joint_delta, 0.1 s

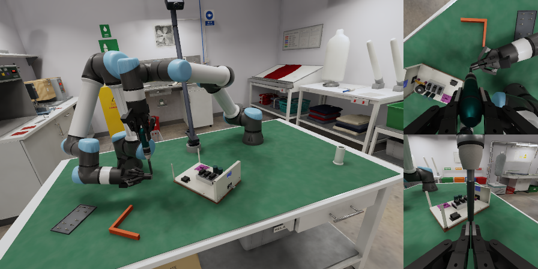R joints -50 5 142 75 41 13, 384 -313 875, 17 97 -19, 98 -17 0, 2. L joints 55 42 38 80 90 22, 388 -289 1074, 1 0 -100, -54 -84 0, 30. Camera 1167 -251 1360, -89 24 -38, 29 95 -8

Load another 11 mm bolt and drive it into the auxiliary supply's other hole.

R500502499498500499498 L500500500500500500490
